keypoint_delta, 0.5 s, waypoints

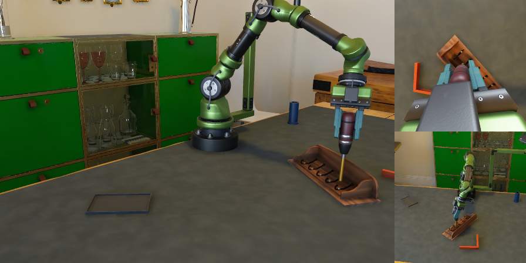R 386 288 932, -13 93 -34, -94 -1 35, 37. Camera 443, 0 29 96, 100 0 0

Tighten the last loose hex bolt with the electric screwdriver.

R490482502466500514536501487
